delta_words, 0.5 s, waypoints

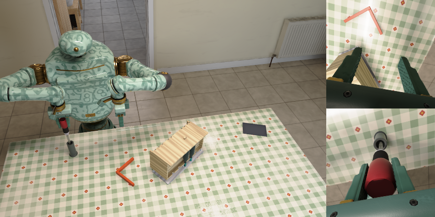R -511 1076 1061, 0 100 -2, -98 0 -19, 36. L -196 971 999, -1 100 0, -19 0 98, 60. Base. Camera 1318, 1 67 74, 100 -1 0

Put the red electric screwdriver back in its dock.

R right 1 down 59 near 1 tipaway 0 close 36 L right 0 B500500500
